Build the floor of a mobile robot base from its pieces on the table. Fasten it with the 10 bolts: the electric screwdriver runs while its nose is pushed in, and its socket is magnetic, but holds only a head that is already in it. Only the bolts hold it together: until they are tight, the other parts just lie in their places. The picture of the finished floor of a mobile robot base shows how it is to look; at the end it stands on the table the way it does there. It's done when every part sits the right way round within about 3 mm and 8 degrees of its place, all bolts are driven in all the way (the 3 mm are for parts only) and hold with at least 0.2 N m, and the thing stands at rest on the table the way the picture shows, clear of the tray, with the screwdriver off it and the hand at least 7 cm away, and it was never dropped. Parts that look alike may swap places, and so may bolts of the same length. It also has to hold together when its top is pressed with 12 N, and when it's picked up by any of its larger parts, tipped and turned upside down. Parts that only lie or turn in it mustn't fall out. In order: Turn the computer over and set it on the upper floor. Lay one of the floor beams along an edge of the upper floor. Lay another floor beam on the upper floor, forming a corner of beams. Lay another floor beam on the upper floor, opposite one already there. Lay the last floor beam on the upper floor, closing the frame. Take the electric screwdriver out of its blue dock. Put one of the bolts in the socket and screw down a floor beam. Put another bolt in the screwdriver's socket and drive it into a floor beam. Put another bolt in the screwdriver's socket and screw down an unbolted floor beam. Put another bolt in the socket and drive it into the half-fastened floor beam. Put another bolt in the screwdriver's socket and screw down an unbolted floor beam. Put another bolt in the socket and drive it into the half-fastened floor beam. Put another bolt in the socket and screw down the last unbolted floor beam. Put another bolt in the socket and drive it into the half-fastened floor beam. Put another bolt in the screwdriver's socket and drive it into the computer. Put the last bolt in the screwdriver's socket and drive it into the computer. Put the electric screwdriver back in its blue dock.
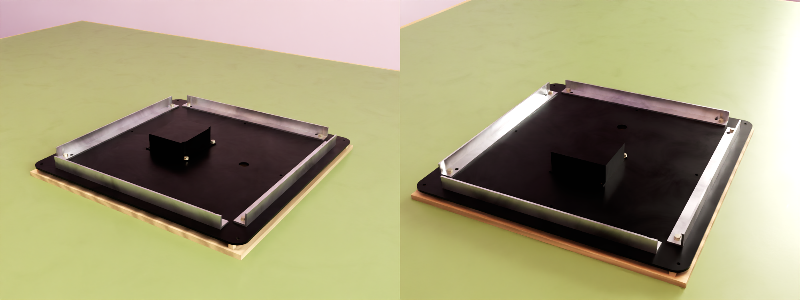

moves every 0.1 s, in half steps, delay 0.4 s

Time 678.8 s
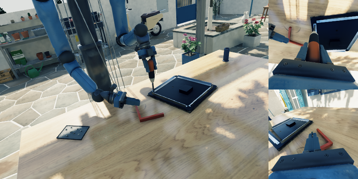C529 R485631440595524482482499402002e382571496 L507604479514595473590499543039e467570564

hold
L500510500
hold
hold
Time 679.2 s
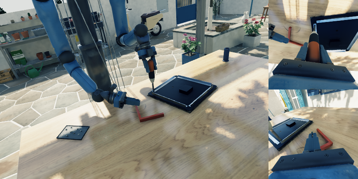C529 R485631440595524482482499402002e382571496 L507605479514595473590499543039e467570564

L499510503
hold
L500510500
hold
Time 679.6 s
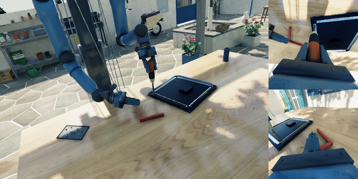C529 R485631440595524482482499402002e382571496 L507605479514595473590499543039e467570564

hold
hold
hold
hold
